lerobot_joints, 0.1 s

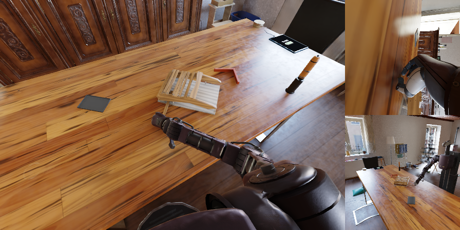R joints 16 33 -42 99 -3 -44 -9, 529 -156 6, 55 -43 -72, 64 77 3, 2, tips 15 29 91, 15 50 91, 6 37 61, -8 34 54, -18 33 49. Torso joints 668. Base. Head -24 53. Camera 118 -32 621, 55 -24 -80, -41 -91 0
{"j1.pos": 16.3, "j2.pos": 33.1, "j3.pos": -41.7, "j4.pos": 99.1, "j5.pos": -2.7, "j6.pos": -44.3, "j7.pos": -9.1, "grip.pos": 2, "thumb_x.pos": 14.5, "thumb_y.pos": 29.2, "thumb_z.pos": 90.7, "index_x.pos": 15.1, "index_y.pos": 50.2, "index_z.pos": 91.4, "middle_x.pos": 5.6, "middle_y.pos": 36.7, "middle_z.pos": 61.3, "ring_x.pos": -8.5, "ring_y.pos": 34.3, "ring_z.pos": 53.9, "little_x.pos": -17.7, "little_y.pos": 33.4, "little_z.pos": 49.1, "t1.pos": 668.4, "forward.pos": 0.0, "left.pos": 0.0, "turn_left.pos": 0.0, "pan.pos": -24.0, "tilt.pos": 53.1}

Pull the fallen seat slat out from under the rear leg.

{"j1.pos": 13.6, "j2.pos": 31.8, "j3.pos": -41.7, "j4.pos": 102.9, "j5.pos": -6.0, "j6.pos": -47.3, "j7.pos": -8.2, "grip.pos": 3, "thumb_x.pos": 14.5, "thumb_y.pos": 28.1, "thumb_z.pos": 90.7, "index_x.pos": 15.0, "index_y.pos": 49.7, "index_z.pos": 91.2, "middle_x.pos": 5.6, "middle_y.pos": 36.7, "middle_z.pos": 61.8, "ring_x.pos": -8.5, "ring_y.pos": 33.8, "ring_z.pos": 54.9, "little_x.pos": -17.7, "little_y.pos": 33.4, "little_z.pos": 49.1, "t1.pos": 668.4, "forward.pos": 0.0, "left.pos": 0.0, "turn_left.pos": 0.0, "pan.pos": -24.0, "tilt.pos": 53.1}
